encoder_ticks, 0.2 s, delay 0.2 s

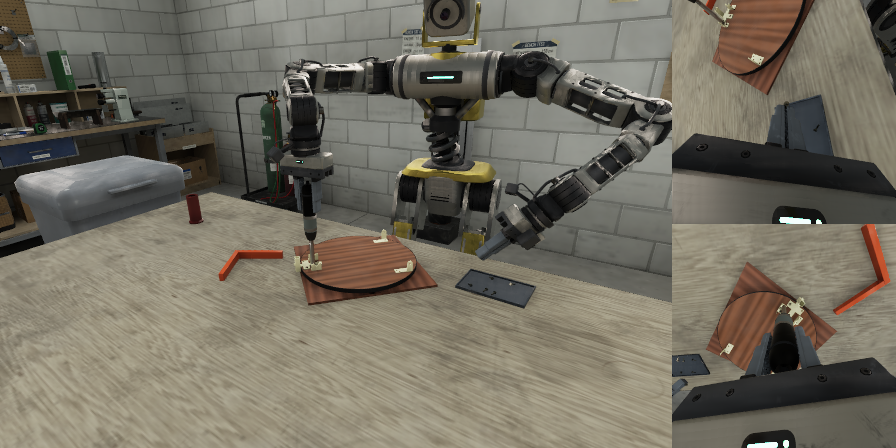R joints 93 23 -105 62 -81 79 -141, 565 -158 184, 0 0 -100, 0 -100 0, 31. L joints 42 66 -72 99 -67 38 -126, 418 206 73, 21 -69 -69, -69 39 -61, 2. Torso joints 443. Base. Camera 1280 328 481, -80 -47 -37, -49 87 -4
3104,2305,850,2757,1128,2946,438,31,2521,2793,1232,3170,1289,2479,615,2,443,0,0,2048

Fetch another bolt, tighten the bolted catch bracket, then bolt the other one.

3100,2305,848,2758,1125,2940,440,21,2370,2794,1329,3159,1597,2448,579,0,443,0,0,2048
